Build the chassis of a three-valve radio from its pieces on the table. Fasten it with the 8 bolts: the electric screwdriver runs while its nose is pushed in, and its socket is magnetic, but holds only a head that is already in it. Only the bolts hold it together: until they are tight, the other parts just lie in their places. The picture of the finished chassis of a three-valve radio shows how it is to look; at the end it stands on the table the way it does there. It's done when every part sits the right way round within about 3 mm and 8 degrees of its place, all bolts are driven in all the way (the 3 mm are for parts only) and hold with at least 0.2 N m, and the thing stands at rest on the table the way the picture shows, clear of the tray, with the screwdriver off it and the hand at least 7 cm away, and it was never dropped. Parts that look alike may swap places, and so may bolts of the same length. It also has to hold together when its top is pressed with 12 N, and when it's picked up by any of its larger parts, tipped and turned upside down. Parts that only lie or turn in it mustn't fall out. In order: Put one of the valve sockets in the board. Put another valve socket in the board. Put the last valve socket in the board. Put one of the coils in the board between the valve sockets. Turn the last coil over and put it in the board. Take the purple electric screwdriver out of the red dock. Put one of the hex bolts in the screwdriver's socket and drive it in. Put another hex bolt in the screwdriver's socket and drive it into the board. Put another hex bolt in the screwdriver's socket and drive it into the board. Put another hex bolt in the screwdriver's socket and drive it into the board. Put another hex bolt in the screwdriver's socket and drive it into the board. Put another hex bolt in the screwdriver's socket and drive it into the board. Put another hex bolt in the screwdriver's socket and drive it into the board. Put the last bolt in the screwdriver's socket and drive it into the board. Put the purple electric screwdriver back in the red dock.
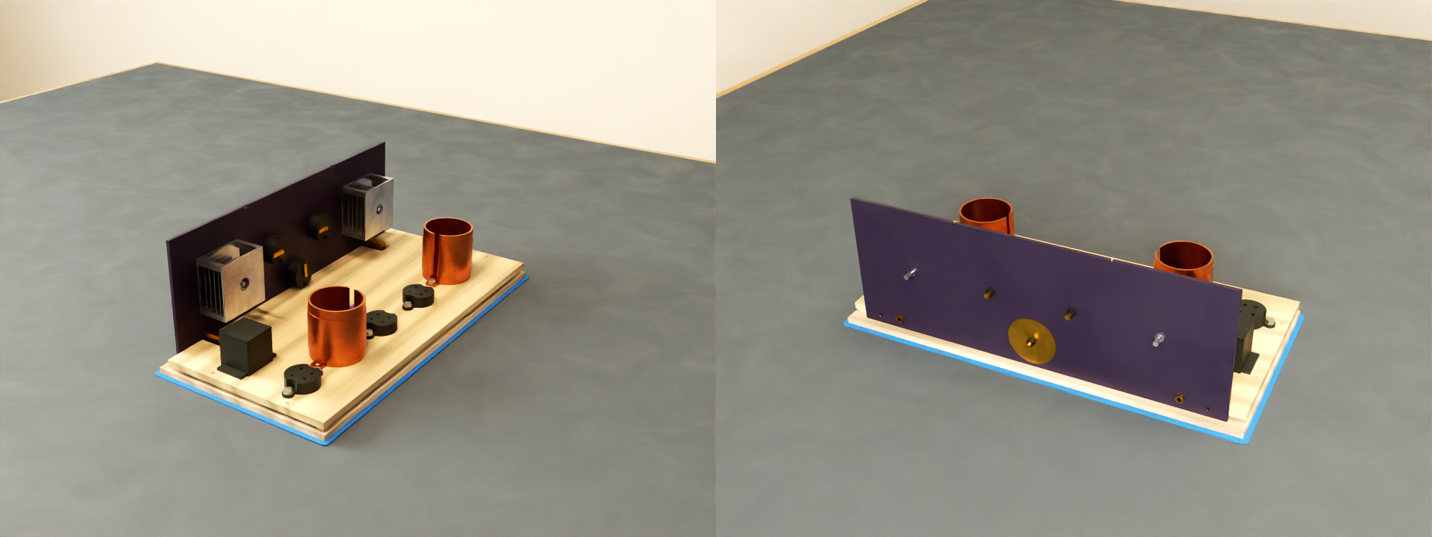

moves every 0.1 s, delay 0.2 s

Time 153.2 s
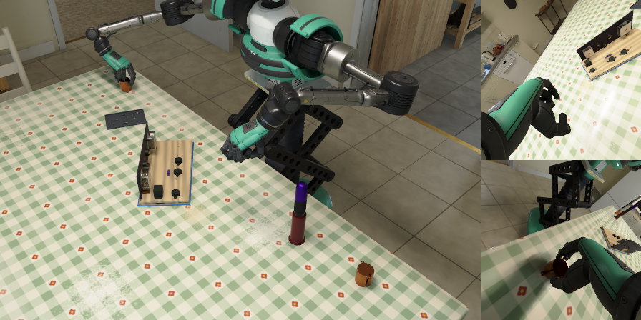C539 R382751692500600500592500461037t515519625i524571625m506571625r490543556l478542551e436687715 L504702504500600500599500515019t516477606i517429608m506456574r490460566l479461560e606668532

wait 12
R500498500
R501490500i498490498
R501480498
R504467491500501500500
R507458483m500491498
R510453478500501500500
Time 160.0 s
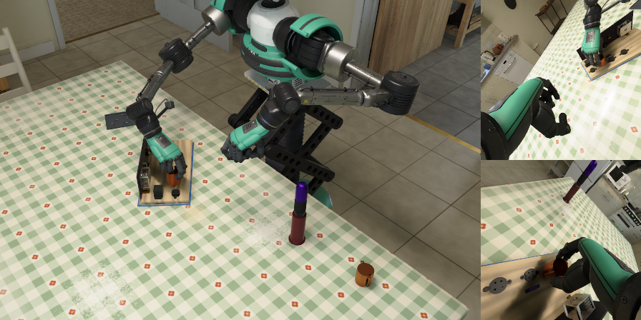C539 R449745542500600500576500435037t516519625i524571626m506571626r490543556l478542551e446694636 L504702503500600500599500515019t516477606i517429608m506456574r490460566l479461560e606668532

Rt500520496
hold
hold
hold
hold
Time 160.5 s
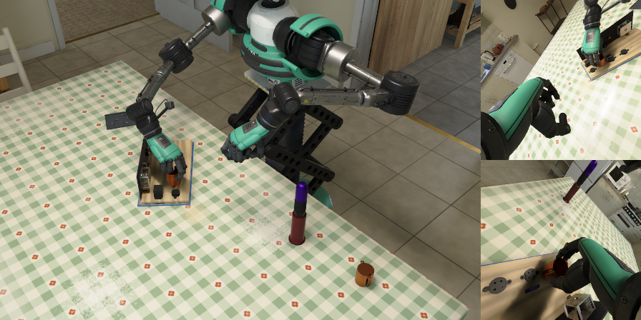C539 R449745542500600500576500435037t515519624i524571626m506571626r490543556l478542551e446694636 L504702503500600500599500515019t516477606i517429608m506456574r490460566l479461560e606668532

Rt502520496
hold
R500500501
R500502501500499500500
R501503500
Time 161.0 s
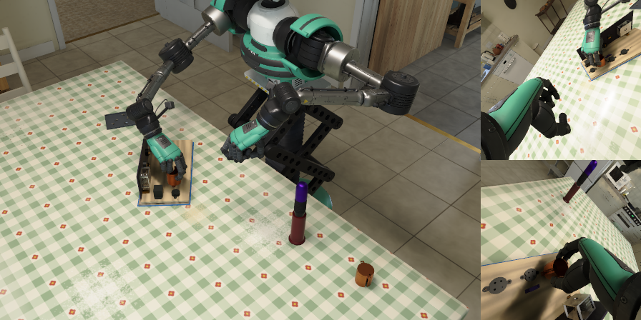C539 R449745542500600500576500435037t515519624i523571626m506571626r490543556l478542551e446694636 L504702503500600500599500515019t516477606i517429608m506456574r490460566l479461560e606668532

R501504500500499500500
R500504500
R500504500
R500502500
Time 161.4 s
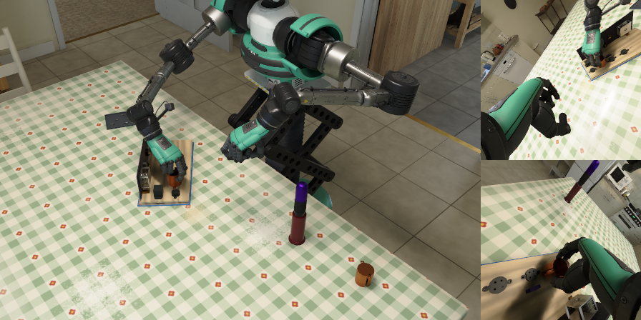C539 R449747542500600500577500436037t515519624i523571626m506571626r490543556l478542551e446695636 L504702503500600500599500515019t516477606i517429608m506456574r490460566l479461560e606668532

R500501501
R500499500
R500499500
hold
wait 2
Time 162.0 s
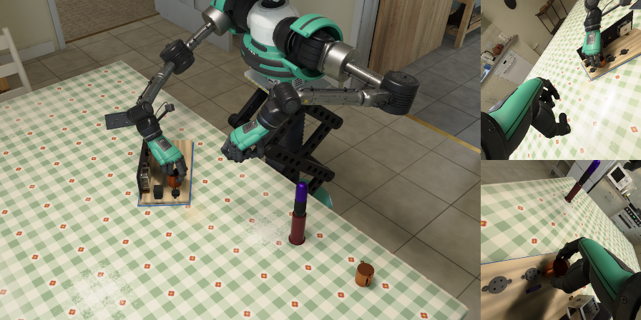C539 R449747542500600500577500436040t515517625i524572625m506572626r490543556l478542551e446695636 L504702503500600500599500515019t516477606i517429608m506456574r490460566l479461560e606668532

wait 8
Rt501517496i499492498m500492497
Rt500507499i500497499m500497499
Rt500499500i500501500m500501500
Rt500499500i500501500m500501500
Rt500498500i500502500m500502500
R500500501t500498500i500502500m500502500
Rt500496500i500505500m500505500
Rt500494500i500508500m500508500r500498503l500499501
Rt500497500i500506500m500506500r500498506l501498505
Rr500499505l501499504
Rt500501500r500500503l501499506
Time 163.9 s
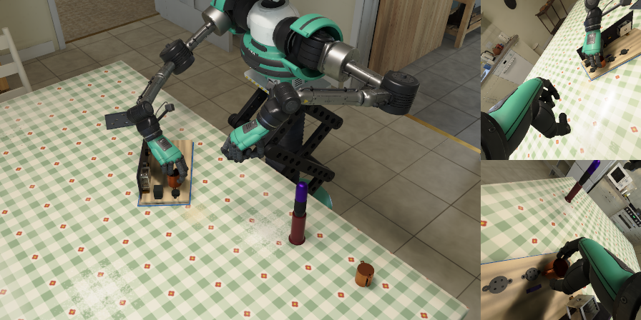C539 R449747542500600500577500436052t515512625i524579626m506579626r490541557l478541552e446695636 L504702503500600500599500515019t516477606i517429608m506456574r490460566l479461560e606668532

Rr500500502
Rr500500502l500499504
Rr500500502l500500502
Rr500500502l500500501
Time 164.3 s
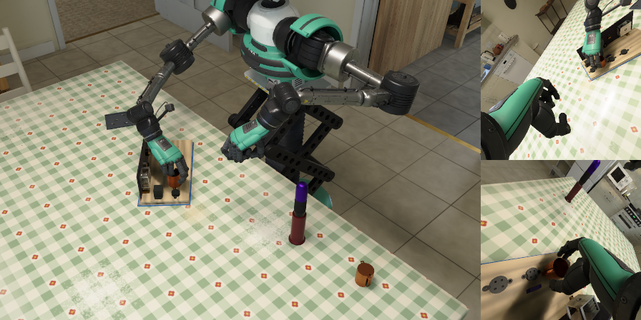C539 R449747542500600500577500436053t515513625i524581625m506581626r490541563l479539558e446695636 L504702503500600500599500515019t516477606i517429608m506456574r490460566l479461560e606668532

Rr500500502
hold
hold
Rr500499501
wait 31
Lt501501502i500498503m500500502
Lt501507511i500490512m499498516
Lt503520518i501476517m498485537
Lt499530514i505470512m499453546
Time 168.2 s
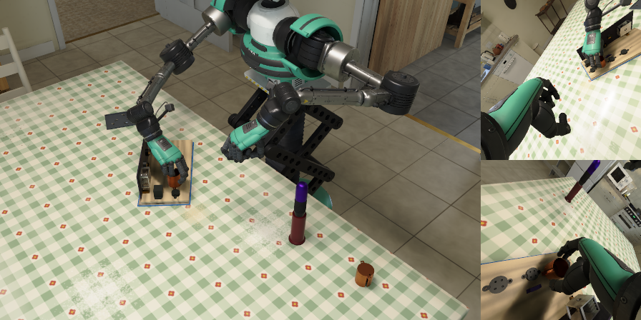C539 R449747542500600500577500436053t515513625i524581625m506581626r490540566l479539559e446695636 L504702503500600500599500515020t517478607i517428610m506456575r490460566l479461560e606668532

Lt499526506i506480504m501442533
Lt497516500i506493500m502459515
Lt498507499i503496499m501477501
hold
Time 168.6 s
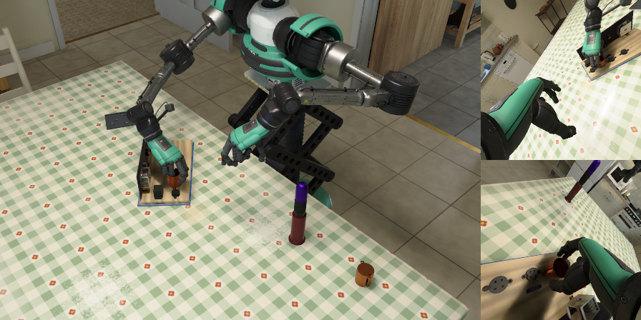C539 R449747542500600500577500436053t515513625i524581625m506581626r490540566l479539559e446695636 L504702503500600500599500515090t517508624i522398625m505407625r490460566l479461560e606668532

hold
Lm500498500
hold
R500497500 L502498499500499500500t500497501i500507501m500505500
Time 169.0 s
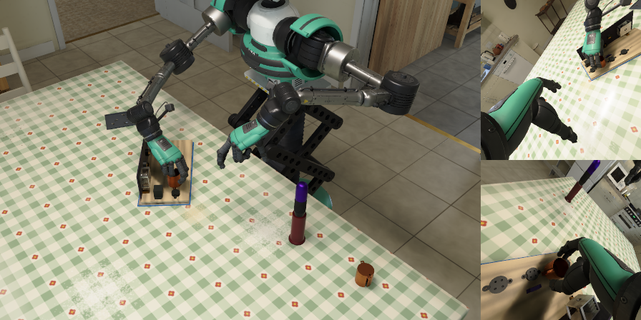C539 R449747542500600500577500436053t515513625i524581625m506581626r490540566l479539559e446695636 L504702503500600500599500515096t515512623i524394624m506394625r490460566l479461560e606668532

R500488501 L509494494500496500500t500491501i500513501m500511500
R498478506500501500500 L519489488500493500500t500489501i500515501m500512500
R494473519500506500500 L531485480500489500500t500488500i500505500m500512500
R490472532500510500500 L539486474500485500500t500496500i500504500m500505500
R488474542500513500500 L543490471500483500500t500495500m500504500
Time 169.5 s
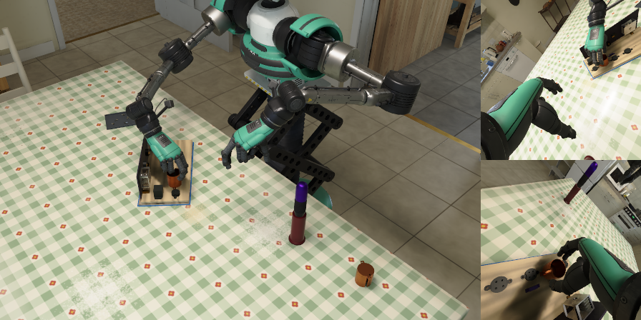C539 R449741544500600500576500435053t515513625i524581625m506581626r490540566l479539559e442694641 L509699500500600500597500522081t515502624i524408625m506405625r490460566l479461560e610669536

R487476545500515500500 L544495470500482500500t500495500i500504500l500500499e515509518
R487478546501515499500 L545499469500482499500t500490500i500505500m500504500r500500498l500500498
R486478546501515499500e486495552 L545500468500482499500t500499500i501500500m500501500r500500499l500500499
R486478547501515499500 L545500468500483499500t500502500i500499500r500500501l500500501
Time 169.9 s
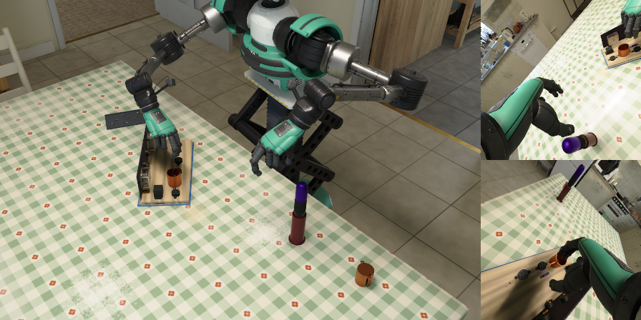C539 R442729563499600499560500420053t515513625i524581625m506581626r490540566l479539559e433697662 L530696486499600501587500549067t515494624i523412625m506411625r490460565l479461559e617672544

R486477547500515499500 L545499469499483500500l500500501e508504512
R487478547501515499500 L545500470499482500500i500499500
R486478547501515499500 L545500469500482499500
R485478547501515500500 L545500469500482499500e503500504
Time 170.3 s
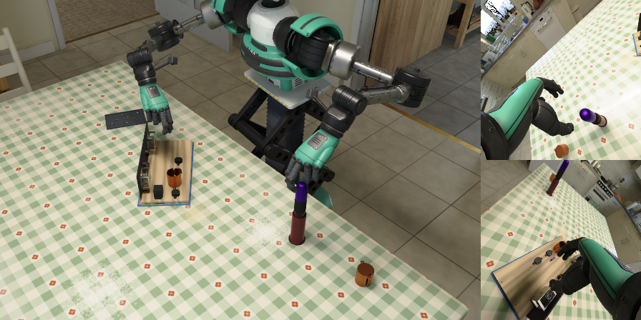C539 R437721580499600499543499410053t515513625i524581625m506581626r490540566l479539559e429693684 L547696475499600500574500567069t515495624i524411625m506411625r490460566l479461560e620673549

R486479547501515500500 L545500469499482500500
R486478547501515499500 L544503469499482500500
R486478547500515499500 L543510471500483499500
R486478545500514499500 L537523475500485499500e501502502
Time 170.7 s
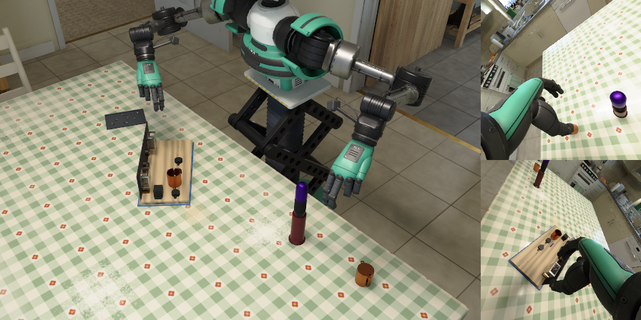C539 R431712600499600500523500403053t515513625i524581625m506581626r490540566l479539559e432687705 L566696462499600500554500584070t515495624i524411625m506411625r490460566l479461559e621673551

R488481542501513499500 L530535480499488499500
R491484533501511500500 L523544484499491500500
R493488522501507500500 L518549487499493500500
R496495511 L515551489499494500500e499507500
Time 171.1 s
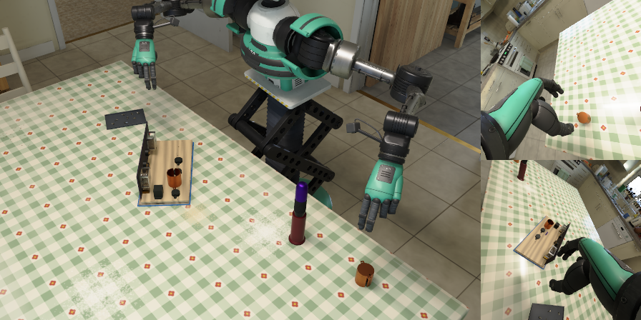C539 R426704618500600499503499400053t515513625i524581625m506581626r490540566l479539559e439677723 L581707453500600501536500593070t515495624i524411625m506411625r490460566l479461559e622673552

R498499503500501499500e502496503 L512547490499495499500
L507538494500497499500e497507498
Re501494501 L503523497
L502516501500499500500e499507500
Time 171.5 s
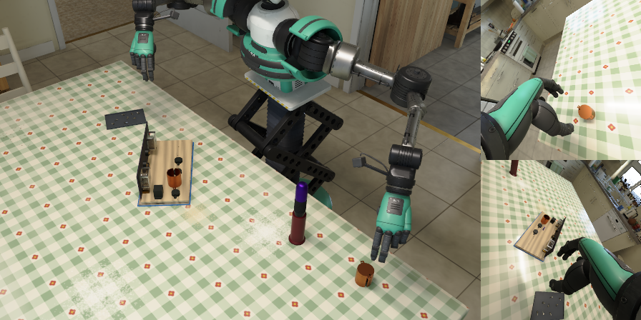C539 R424701622499600499498499400053t515513625i524581625m506581626r490540566l479539559e440675725 L587728448500600500528500596070t515495624i524411625m506411625r490460566l479461559e621674551

Re502493501 L499500499
Le499504500
hold
hold
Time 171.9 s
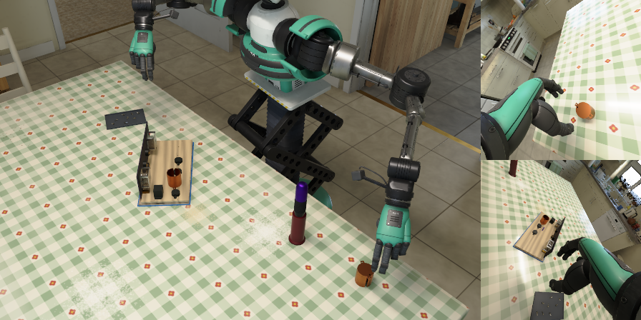C539 R424702622500600500498500400053t515513625i524581625m506581626r490540566l479539559e440674725 L588732448500600500528500596070t515495624i524411625m506411625r490460566l479461559e621676551

hold
hold
hold
hold
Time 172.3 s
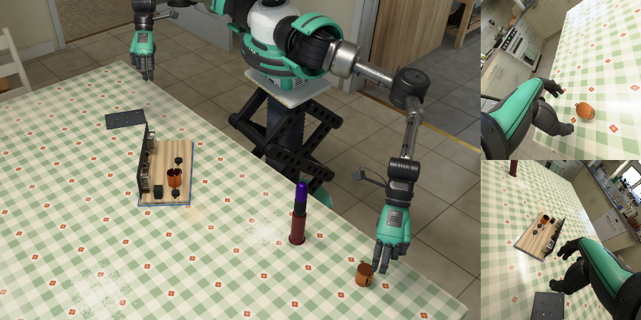C539 R424702622500600500498500400053t515513625i524581625m506581626r490540566l479539559e440674725 L588732448500600500528500596070t515495624i524411625m506411625r490460566l479461559e621676551

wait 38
Lt500499500i500501500m500501500
L499503501500505500500
L497506502500512500500t500494500i500503500m500503500r500500499
L494511503500521500500t500489500i499505500m500505500r500500497l500500498
L493514503500528500500t501486499i499507500m500507499l500500497
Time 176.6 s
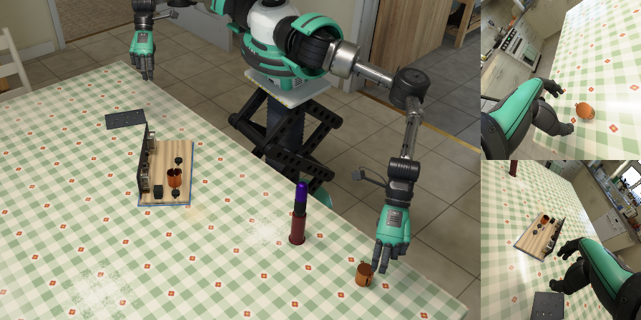C539 R424702622500600500498500400053t515513625i524581625m506581626r490540566l479539559e440674725 L587733448500600500535500594067t515494624i524412625m506412625r490460566l479461559e621677551

L492516504500531500500t501487499i499507500m500507499r500500497l501500497e490513490
L491516505499532500500t500505500i501500500m500499500r500500502l500500502
L493517504499526500500i501497500r500500502l500500502
L496517503500518500500
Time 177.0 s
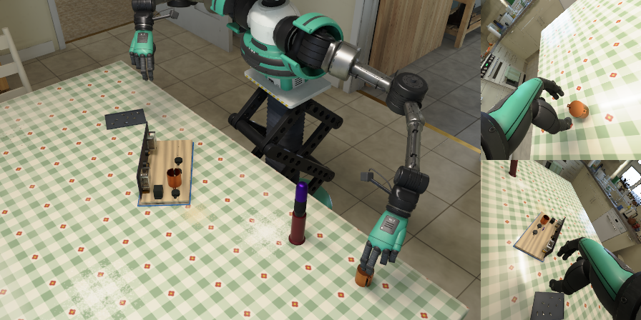C539 R424702622500600500498500400053t515513625i524581625m506581626r490540566l479539559e440674725 L584739449500600500567500575046t516480624i523419625m506419624r490460563l479461557e617681547

L498512502500510500500r500500501l500500501
hold
hold
hold
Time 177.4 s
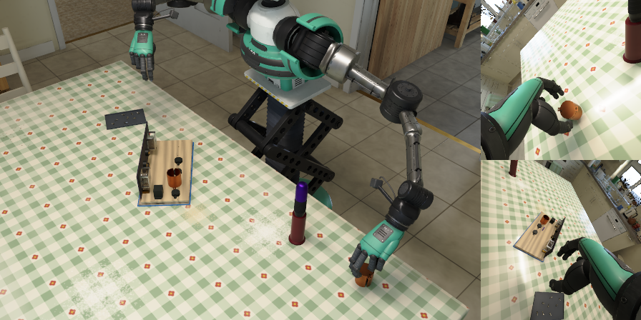C539 R424702622500600500498500400053t515513625i524581625m506581626r490540566l479539559e440674725 L582744450500600500582500557060t515490624i524416625m506415625r490460566l479461559e614682544

hold
hold
hold
L500500500
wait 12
L501505500500502500500
L501512500501505500500
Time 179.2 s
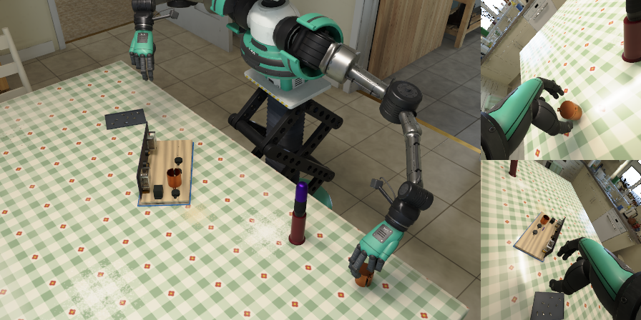C539 R424702622500600500498500400053t515513625i524581625m506581626r490540566l479539559e440674725 L582744450500600500582500557060t515490624i524416625m506415625r490460566l479461560e614682544

L501514500
L500513500500502500500
L500508500
hold
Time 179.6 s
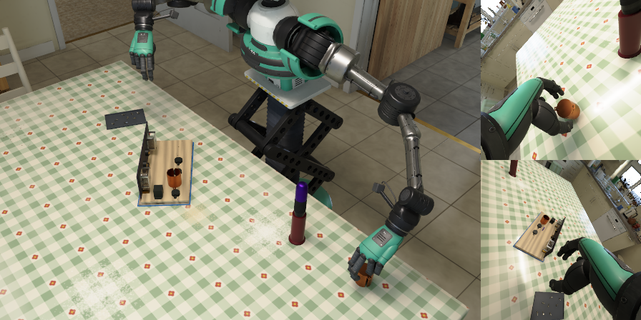C539 R424702622500600500498500400053t515513625i524581625m506581626r490540566l479539559e440674725 L583749450500600501585500553060t515490624i524416625m506415625r490460566l479461560e612683542

hold
L500500500
hold
Lt500494500i500505500m500505500
hold
Li500505500
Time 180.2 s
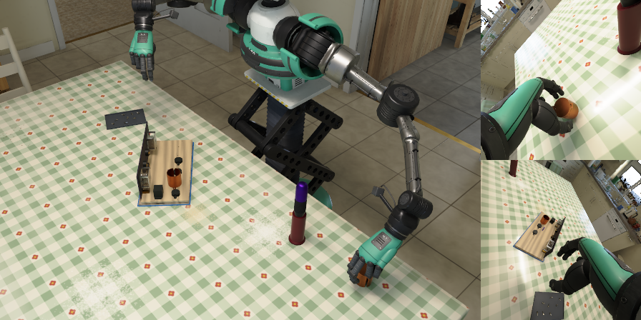C539 R424702622500600500498500400053t515513625i524581625m506581626r490540566l479539559e440674725 L583751450500600500585500553058t515489624i524416625m506416625r490460566l479461560e612684541

Lt500496500i500505500m500505500
Lt500496500i500505500
Li500505500m501504500
Lt500496500i500505500m501504500
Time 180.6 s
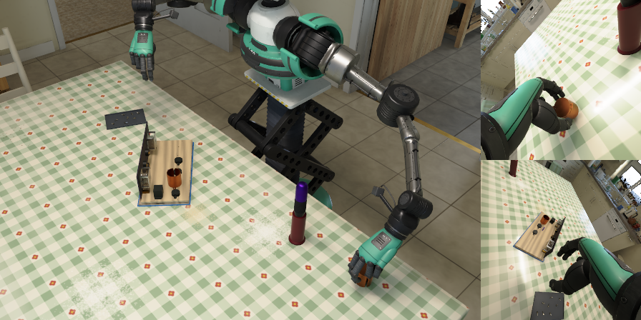C539 R424702622500600500498500400053t515513625i524581625m506581626r490540566l479539559e440674725 L583750450500600500585500553045t515483624i524423625m506423625r490460566l479461560e612684541

Lt500496500i500505500m500504500
Lt500501500i500501500m500504500
Lt500499500i500501500m499500500
Lt500492499i499504499m500502499r500500499l500500499
Lt501484497i499508498m500505498r500500497l500500497
Lt501480496i499510498m500508498
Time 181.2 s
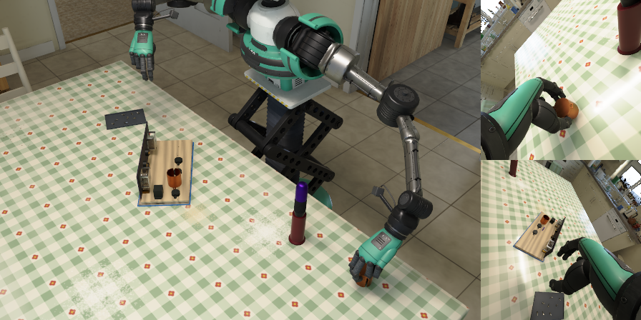C539 R424702622500600500498500400053t515513625i524581625m506581626r490540566l479539559e440674725 L582750450500600500585500553040t515482625i524427626m506426625r490460566l479461559e612684541

Lr500500497l501500497
Li499511498m500509498r500500497l501499498
Lt502481496l501499498
Lm500508498r500500497l500500498
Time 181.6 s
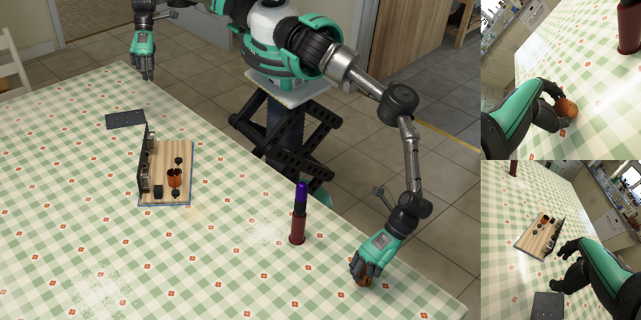C539 R424702622500600500498500400053t515513625i524581625m506581626r490540566l479539559e440674725 L583751450500600500585500553037t515480624i524428625m506428625r490460561l479460555e612684541

Li498510498l500500498
Lr500499497l500500498
Ll500499498
hold
Lr499499498l500499499
Ll500499499
hold
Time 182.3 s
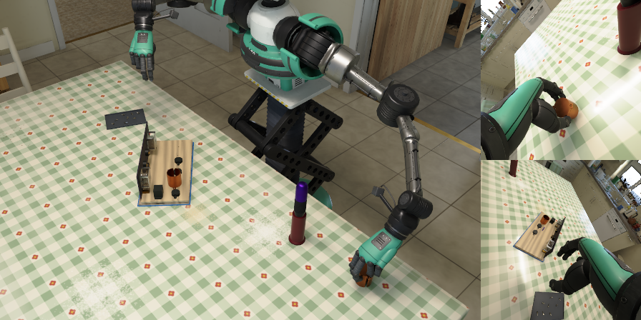C539 R424702622500600500498500400053t515513625i524581625m506581626r490540566l479539559e440674725 L583750450500600500585500553038t515480624i524428625m506428625r490459556l478458551e612684541

Lr500498499
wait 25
L500492500
L499482500
L496467501501500501500
L494455502502500501500
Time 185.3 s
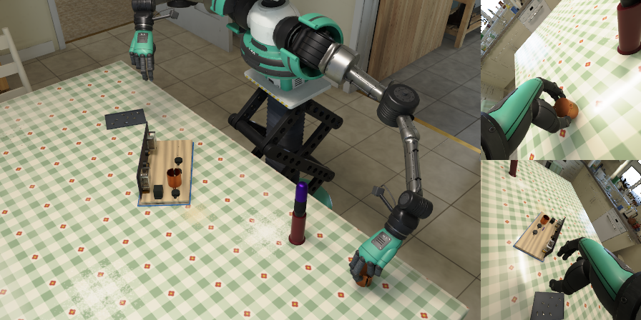C539 R424702622500600500498500400053t515513625i524581625m506581626r490540566l479539559e440674725 L583749450500600500585500553038t515480624i524428625m506428625r490457556l478458551e613683542

L488448503504499501500
L483448505506498502500e500490496
L480448506508498503500
L480448506508498503500
